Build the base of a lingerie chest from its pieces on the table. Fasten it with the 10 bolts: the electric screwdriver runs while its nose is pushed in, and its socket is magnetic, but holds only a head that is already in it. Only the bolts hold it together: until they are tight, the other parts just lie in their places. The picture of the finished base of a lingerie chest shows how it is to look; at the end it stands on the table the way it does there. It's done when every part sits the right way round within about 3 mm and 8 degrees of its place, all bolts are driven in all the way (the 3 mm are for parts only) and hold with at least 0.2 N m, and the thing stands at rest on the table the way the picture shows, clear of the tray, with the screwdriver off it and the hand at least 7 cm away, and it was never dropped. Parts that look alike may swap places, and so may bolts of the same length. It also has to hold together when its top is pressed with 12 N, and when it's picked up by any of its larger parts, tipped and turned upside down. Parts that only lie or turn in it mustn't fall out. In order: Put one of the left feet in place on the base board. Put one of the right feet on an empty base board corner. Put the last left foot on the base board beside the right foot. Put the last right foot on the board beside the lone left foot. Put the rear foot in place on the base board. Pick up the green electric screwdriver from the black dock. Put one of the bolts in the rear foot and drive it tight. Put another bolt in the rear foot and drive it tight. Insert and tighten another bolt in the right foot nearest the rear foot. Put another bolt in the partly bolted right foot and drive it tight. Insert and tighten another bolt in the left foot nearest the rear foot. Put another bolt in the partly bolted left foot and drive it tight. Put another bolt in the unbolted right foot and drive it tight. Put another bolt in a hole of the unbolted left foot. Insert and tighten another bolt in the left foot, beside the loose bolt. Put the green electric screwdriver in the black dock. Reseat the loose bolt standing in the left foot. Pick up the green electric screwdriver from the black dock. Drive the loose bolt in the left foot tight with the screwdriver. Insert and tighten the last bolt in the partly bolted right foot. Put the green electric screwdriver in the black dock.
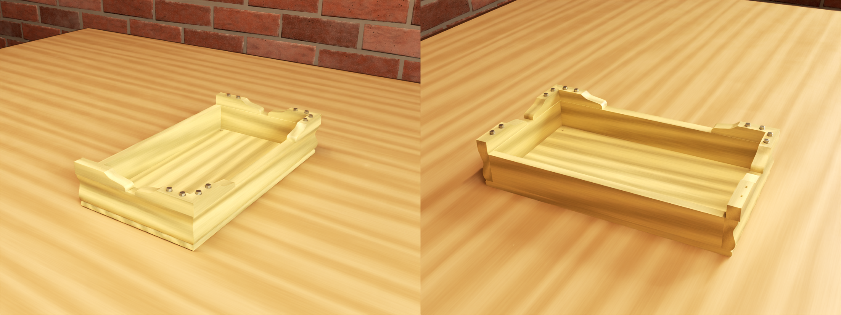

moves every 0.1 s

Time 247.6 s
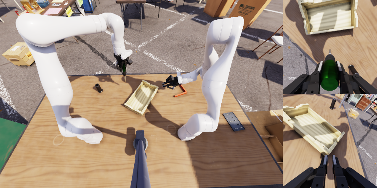C557 R551675382425563517490463592012e585552354 L463639393500600500438500422032e409543338

R537503482517482495500e548497488 L479499494e486496491
R537502483517482495500 L486500496
R537502483517482495500e532501491 L491499498
R536503482516482496500 L496500498
R536504482516482496500 L497499500
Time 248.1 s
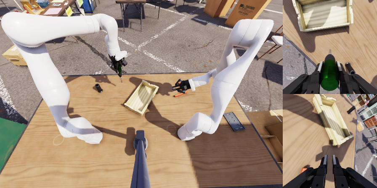C557 R570677373425565513459439568012e605551348 L456639391500600499438500422032e404542334

R536504482516482496500
R536503482516482497500
R536503482516482497500
R536503482516482497500
R537503483517482497500
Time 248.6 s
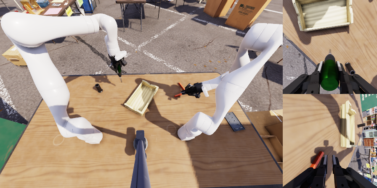C557 R589678363426567509438427530012e619553344 L456639391500600499438500422032e404542335

R537504483517481497500
R536504482516481498500
R536503482516482498500
R537503481516482498500
R536503481516481498500e521508490
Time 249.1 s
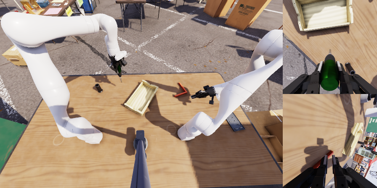C557 R609680353427568506432428485012e632556337 L456639391500600499438500422032e404542335

R535504482516481498500
R535503482516482499500
R536503482516482499500
R536503482516481499500
R536503483516481499500
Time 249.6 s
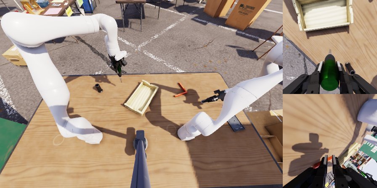C557 R626681344428569502441439447012e644561329 L456639391500600499438500422032e404542335

R536503482515481499500
R536503482515481500500
R536503482516481500500
R536504482516481500500
R537504482516481500500e520516486
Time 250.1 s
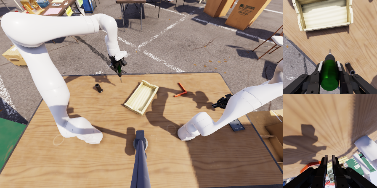C557 R647683334429570497468464412012e655567320 L456639391500600499438500422032e404542335

R537504482516481501500
R536503482515482501500
R536503482515482501500
R536503482514483501500e521521477
R535505482511486501500e523524471
